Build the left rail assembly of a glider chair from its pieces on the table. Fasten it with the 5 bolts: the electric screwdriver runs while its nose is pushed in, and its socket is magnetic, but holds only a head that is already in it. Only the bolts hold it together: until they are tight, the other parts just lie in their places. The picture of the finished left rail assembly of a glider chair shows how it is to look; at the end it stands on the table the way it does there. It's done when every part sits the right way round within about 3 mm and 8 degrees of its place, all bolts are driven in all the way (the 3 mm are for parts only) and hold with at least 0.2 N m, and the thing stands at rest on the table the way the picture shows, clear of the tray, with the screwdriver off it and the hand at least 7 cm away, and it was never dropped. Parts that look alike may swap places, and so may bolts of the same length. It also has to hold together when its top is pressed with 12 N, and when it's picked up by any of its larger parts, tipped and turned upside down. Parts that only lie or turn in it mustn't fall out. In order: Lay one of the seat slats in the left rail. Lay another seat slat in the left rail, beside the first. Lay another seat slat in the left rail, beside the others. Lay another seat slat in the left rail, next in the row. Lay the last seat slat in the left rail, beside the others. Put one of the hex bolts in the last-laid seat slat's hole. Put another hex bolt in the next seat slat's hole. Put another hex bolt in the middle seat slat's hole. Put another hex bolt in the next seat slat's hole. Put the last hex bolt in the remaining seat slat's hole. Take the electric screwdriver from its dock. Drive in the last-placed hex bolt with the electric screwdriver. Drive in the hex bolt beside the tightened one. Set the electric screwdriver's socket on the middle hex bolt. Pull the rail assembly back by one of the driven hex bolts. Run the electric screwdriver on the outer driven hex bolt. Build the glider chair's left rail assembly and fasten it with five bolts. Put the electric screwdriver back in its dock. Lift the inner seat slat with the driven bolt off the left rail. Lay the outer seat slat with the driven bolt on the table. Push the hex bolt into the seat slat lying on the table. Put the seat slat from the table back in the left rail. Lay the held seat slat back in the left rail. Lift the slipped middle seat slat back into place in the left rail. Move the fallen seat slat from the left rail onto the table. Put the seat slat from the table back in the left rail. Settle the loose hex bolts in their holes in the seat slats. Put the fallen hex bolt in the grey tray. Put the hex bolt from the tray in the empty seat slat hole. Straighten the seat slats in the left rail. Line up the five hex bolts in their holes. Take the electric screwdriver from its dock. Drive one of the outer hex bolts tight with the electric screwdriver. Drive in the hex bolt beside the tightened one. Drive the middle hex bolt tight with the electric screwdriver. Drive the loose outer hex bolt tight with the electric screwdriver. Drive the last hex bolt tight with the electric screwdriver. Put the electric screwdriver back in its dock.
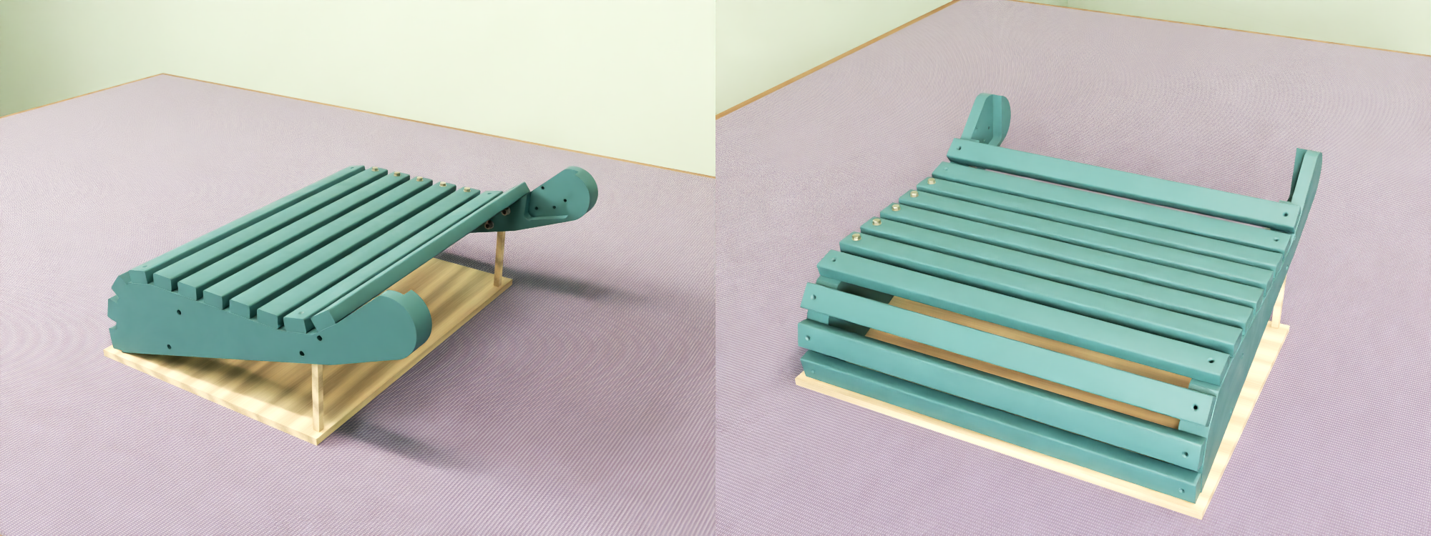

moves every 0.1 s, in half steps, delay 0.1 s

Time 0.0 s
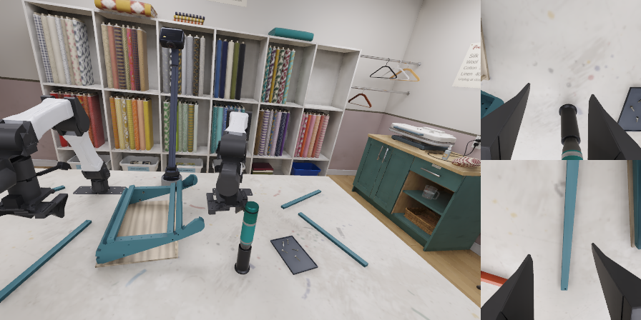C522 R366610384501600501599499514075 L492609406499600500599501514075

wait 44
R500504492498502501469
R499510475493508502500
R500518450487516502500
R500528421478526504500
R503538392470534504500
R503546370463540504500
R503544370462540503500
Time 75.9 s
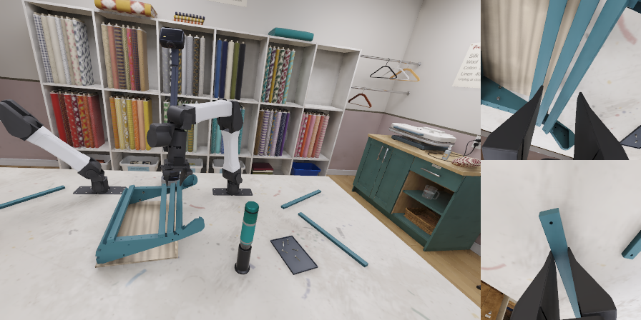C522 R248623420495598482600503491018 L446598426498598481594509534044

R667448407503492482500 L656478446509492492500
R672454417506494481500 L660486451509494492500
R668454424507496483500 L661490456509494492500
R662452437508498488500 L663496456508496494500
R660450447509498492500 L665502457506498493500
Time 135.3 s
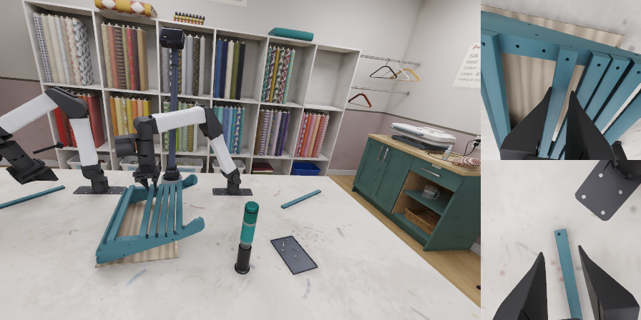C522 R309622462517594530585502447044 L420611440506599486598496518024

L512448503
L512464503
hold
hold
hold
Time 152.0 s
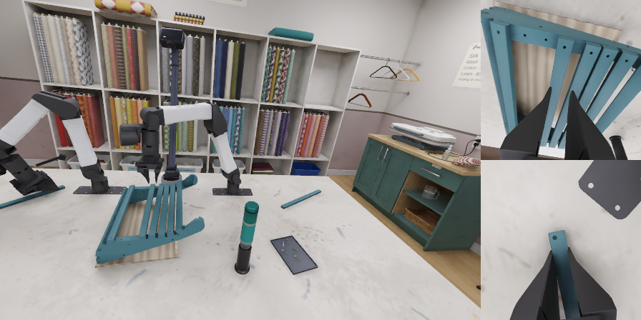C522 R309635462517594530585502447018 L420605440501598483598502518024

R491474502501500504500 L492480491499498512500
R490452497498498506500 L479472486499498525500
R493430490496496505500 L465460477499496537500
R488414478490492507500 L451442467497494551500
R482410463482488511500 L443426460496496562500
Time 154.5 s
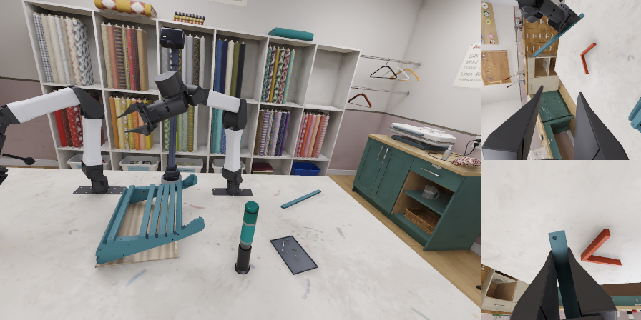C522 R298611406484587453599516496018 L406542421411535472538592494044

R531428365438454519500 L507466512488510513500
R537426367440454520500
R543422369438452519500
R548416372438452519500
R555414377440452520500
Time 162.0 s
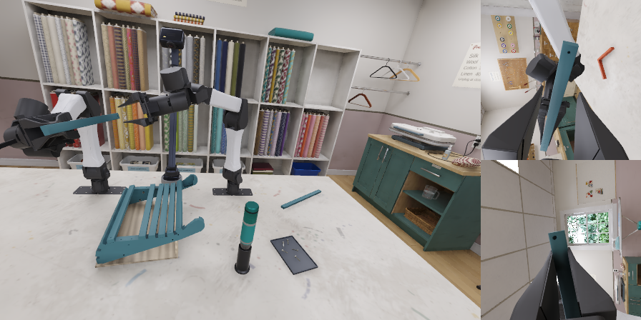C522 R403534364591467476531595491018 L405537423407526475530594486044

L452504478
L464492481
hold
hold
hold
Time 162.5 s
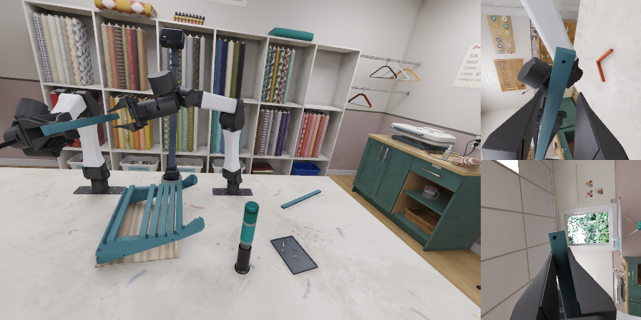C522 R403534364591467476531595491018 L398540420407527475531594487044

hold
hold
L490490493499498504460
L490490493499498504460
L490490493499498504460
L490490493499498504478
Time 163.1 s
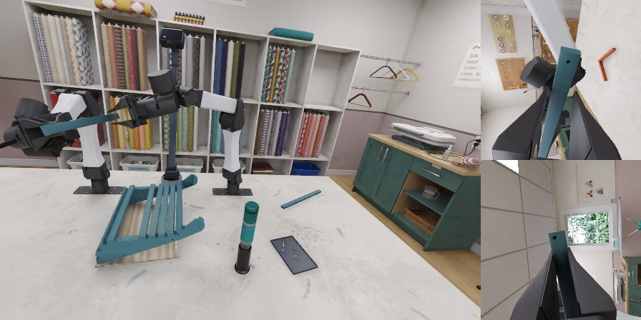C522 R403534364591467476531595491018 L398540420407526474530594486021

hold
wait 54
R506490502494498500526
L490486493496500505500
R506492502 L489482495494500507500
R504498501496498501500 L489480495
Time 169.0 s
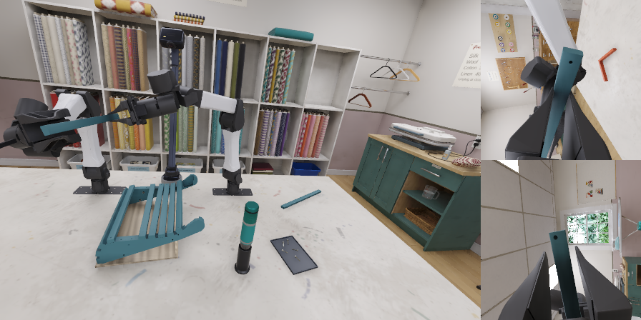C522 R403534364591467476531595490044 L398539420407526474530594487018

R498506501499498502500 L491478495
R484510506
R468516509502498501500
R455530512504498501500 L492486498495500503500
R440546512508500502500 L496494499496500499500
R442548512 L499504496498496493500
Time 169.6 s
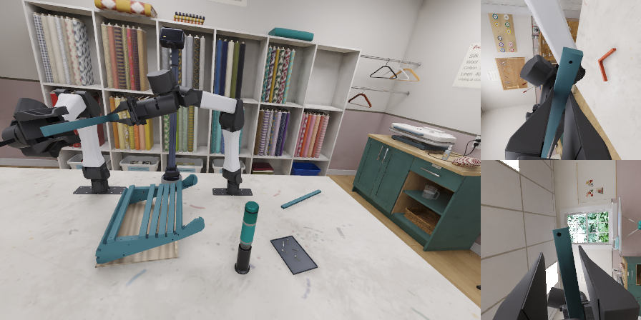C522 R400534364591467475531594490044 L398539420407526474530594487018

R452540515 L502516492498492485500
R470528516 L504534493502488473500
R483520514 L506556493505484462500
R495520511501494502500 L506580500508482452500
L509602505513482443500
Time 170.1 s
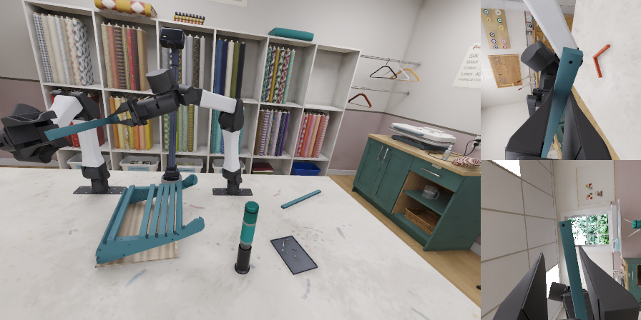C522 R392538366591468473531595491044 L398541420410532472536593489018

L511622512514482437500
R499522498 L511632518515484436500
L515630521516486440500
L517622522514488446500
L517610520514490452500
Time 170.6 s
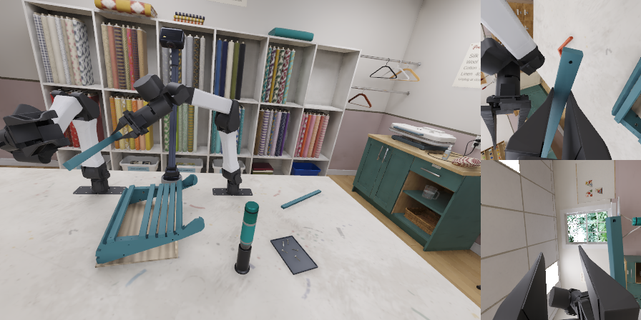C522 R392538367591468475531595491044 L399558422425558469561579500018

L518604518513490456500
L519614522514490452500
L520630531516490446500
L526644539518490441500
L533652545517488434500
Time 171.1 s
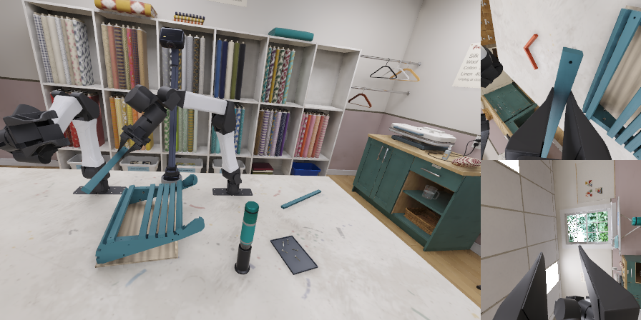C522 R392538367591468475531595491044 L400572426441575471577564507018

L543650544518488432500
L553642541515486429500
L560632536514486431500
L563622533512486433500
L555606525511488441500
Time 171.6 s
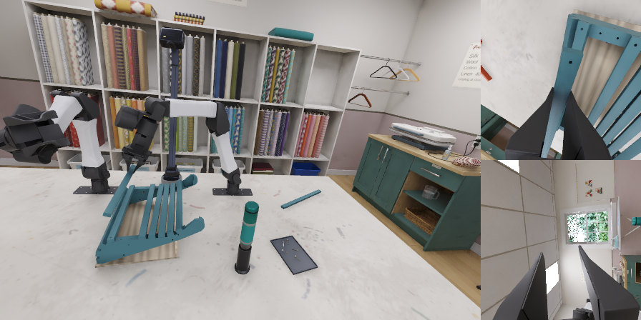C522 R392538367591468475531595491044 L404593433468592477592536515018

L543586517508490450500
L531570509511492462500
L522558502513496470500
L513542498513498479500
L506528493508498486500
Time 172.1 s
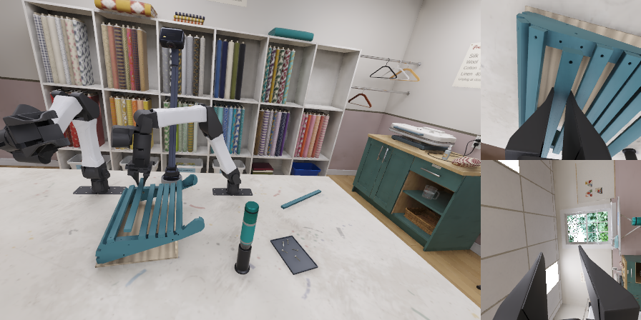C522 R392538367591468475531595491044 L411608437494598483598509520018

L504518493
hold
hold
hold
hold
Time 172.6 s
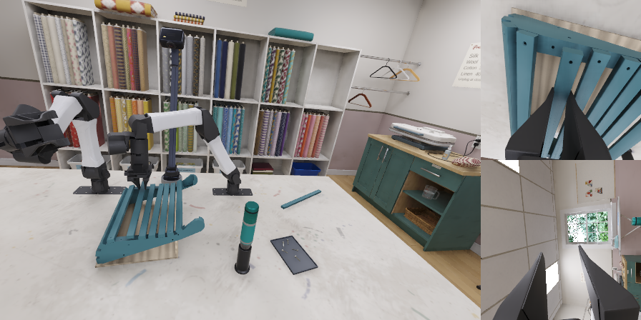C522 R392538367591468475531595491044 L412611437500599487598503521018

hold
hold
hold
hold
hold
hold
hold
hold
hold
hold
hold
hold
hold
hold
hold
hold
hold
hold
hold
hold
hold
hold
hold
hold
hold
hold
hold
hold
hold
L498504493501498498500
L498504493501496498500
hold
hold
L498504493
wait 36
L495500494500496500500
L494496498499494502500
hold
hold
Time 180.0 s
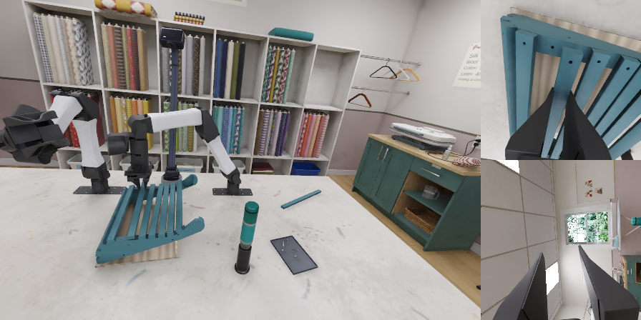C522 R392538367591468475531595491044 L412611437500599487598502521018

hold
hold
L497496497
hold
L497496497499498502500
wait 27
L496496499499500502500
L496494499501502502500
hold
hold
hold
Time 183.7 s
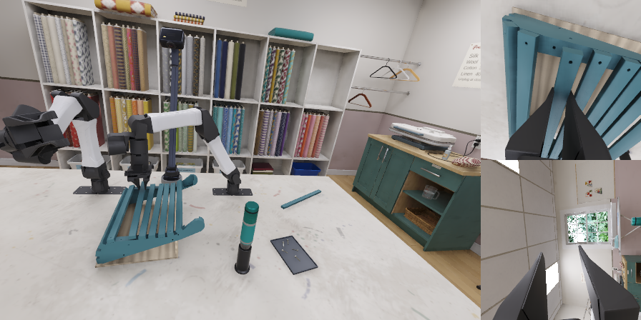C522 R392538367591468475531595491044 L411611437500599487597503522018

L497494497499502502500
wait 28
L499494498499502502509
L497496497
L497496495498500501500
hold
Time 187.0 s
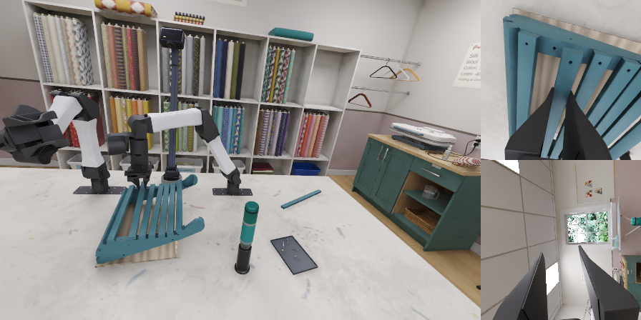C522 R392538367591468475531595492044 L411611437500599488597503522019

L499498498500500500509
L499508498501500498500
L501520498504500495500
L501526498504500493500
L501532498
L501534498505500491500
L501534498505500491500
hold
L501522496
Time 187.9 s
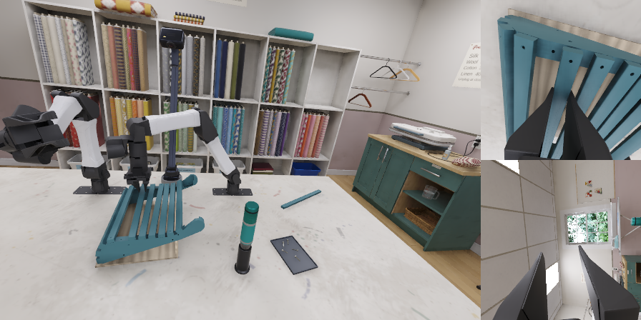C522 R392538367591468475531595492044 L411614437502599489597500522019

hold
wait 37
L501518498504500495515
L499510498501500496505
L499500496500500500500
L499494496
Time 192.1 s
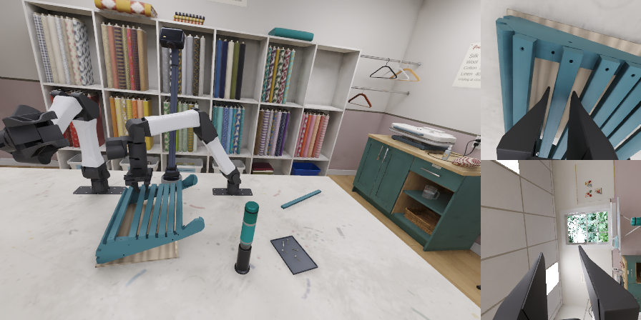C522 R392539367591468475531595492044 L411615437503599490597500522024

L499492498
L508488500498502499500
L520486504497506497500
L527484506498508493500
L536484506498510491500
L541484508497512491500
L541482510497512491500
L537482509498510491500
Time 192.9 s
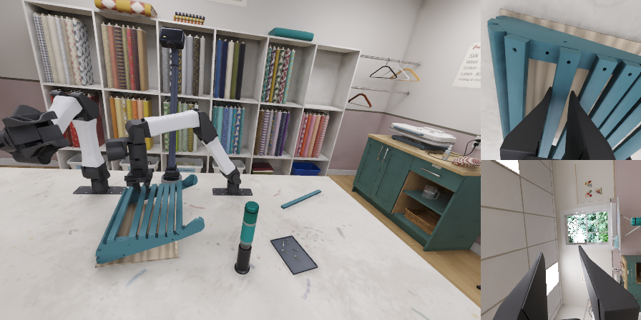C522 R392539367591468475531595492044 L413615437505599490598497520024

L529484507498508493500
L524478505497506497500
L522470504496504501500
L522458504493504504500
L520446504491504508500
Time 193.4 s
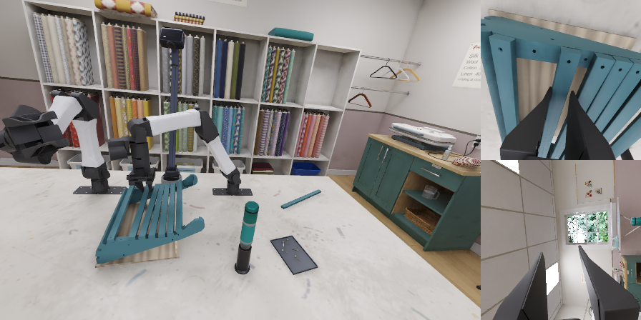C522 R392539367591468475531595492044 L416614438507599489598495517024

L518440503489502509500
L518438503489502509500
L517450505491502508500
hold
L515476505
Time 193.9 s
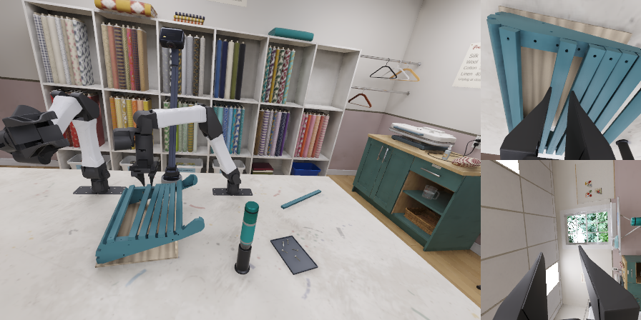C522 R392539367591468475531595492044 L417607438501599485599502517024

hold
hold
hold
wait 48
L515490500498500499520
L524486495501494502500
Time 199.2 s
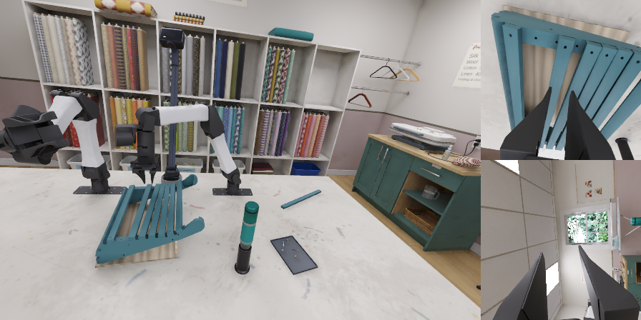C522 R392539367591468475531595492044 L417605439500599484599503517024

L540480485505484506500
L570468468506472508500
L598458452509460513500
L625452445508454515500
L644452451511452514500
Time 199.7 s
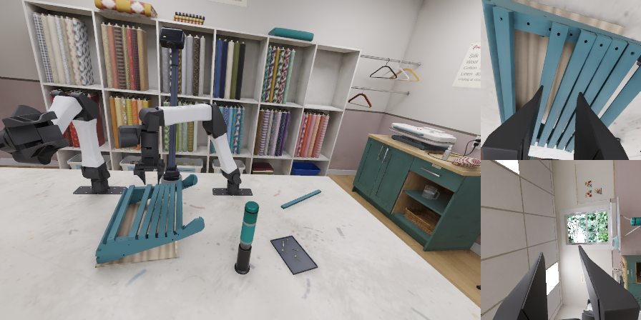C522 R392539367591468475531595492044 L423604435500599486597504524044

L653458462511454512500
L655466475512456510500
L660474489513458506500
L665482499513458504500
L667488507514460502500
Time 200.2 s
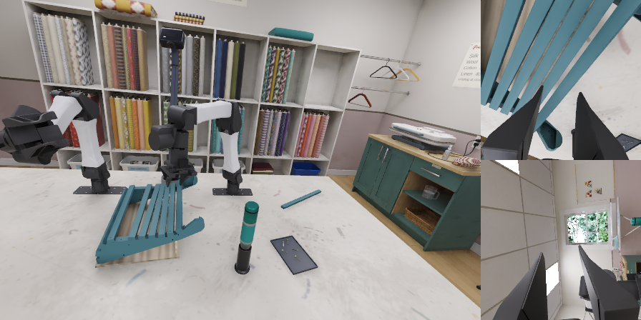C522 R392539367591468475531595492044 L448598425498599489585508552044

L668494516514460502500
L669500529515460500500
L666506538515460500500
L665514549515460498500
L665520555516460496500
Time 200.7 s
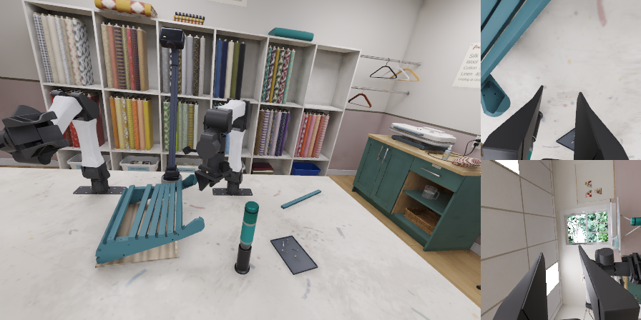C522 R392539367591468475531595492044 L477597424500600494567504574044

L662524558511458497500
L662526560509458497500
L660526566507456496500
L657524567504456493500
L654526570502456492500
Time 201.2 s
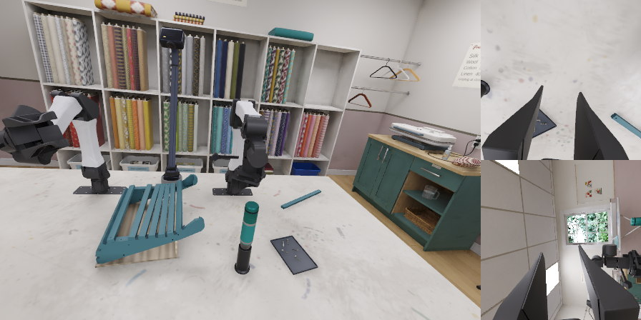C522 R392539367591468475531595492044 L505601432502600503543497590044

L651530574501454490500
L650536578503454488500
L650542578503454488500
L652542580502452486500
L649538581501454484500
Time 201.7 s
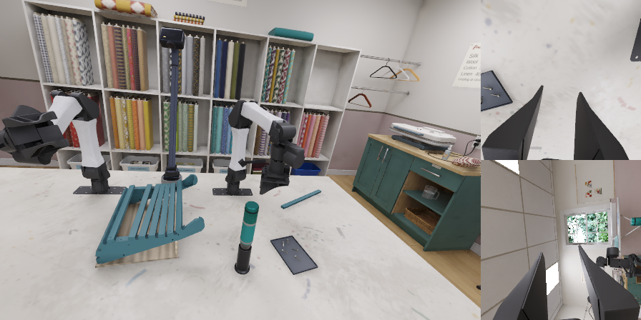C522 R392539367591468475531595492044 L530606444503600506513494599044

L635534573501460482500
L619526564499468481500
L603516553499474481500
L598512550497474480500
L607510561498470479500
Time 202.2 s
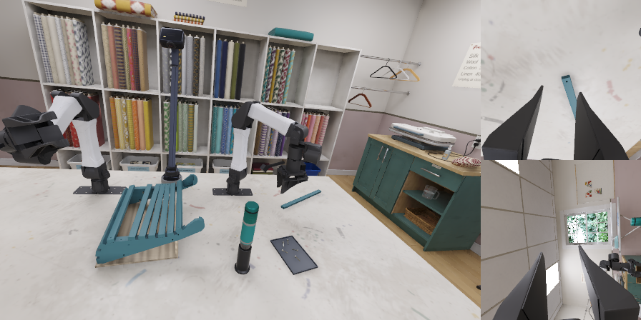C522 R392539367591468475531595492044 L551609456511599507485495599044

L623510578499464475500
L636508596500458471500
L646506612501454467500
L647502618504454464500
L640500620504456464500
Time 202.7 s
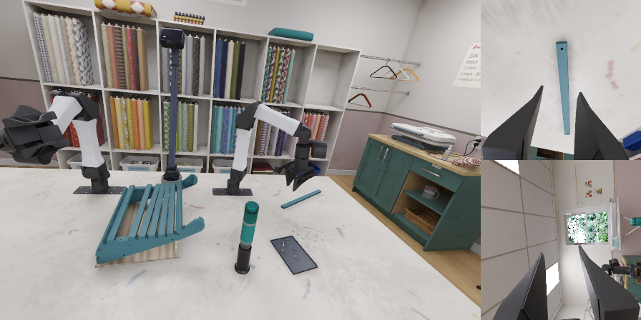C522 R392539367591468475531595492044 L567612469518598509464498593044

L619498606505464468500
L595496586506474473500
L570496558504484480500
hold
L535496516503498490500
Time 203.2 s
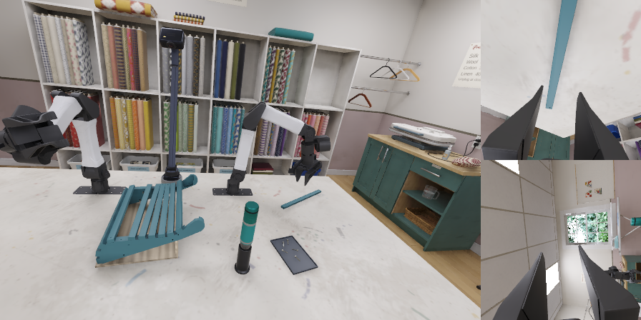C522 R392539367591468475531595492044 L583612486529594516444503583044

hold
hold
hold
L517496505
hold
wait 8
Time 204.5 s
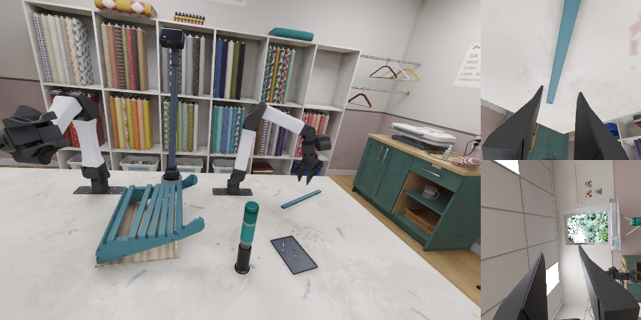C522 R392539366591468475531595492044 L586612488531594516443505582044

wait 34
L513500504
L504512499503500497500
L496530493505500497500
L492564485509498498500
L485598479513498500500
L485612473515498498500
L495608474517496492500
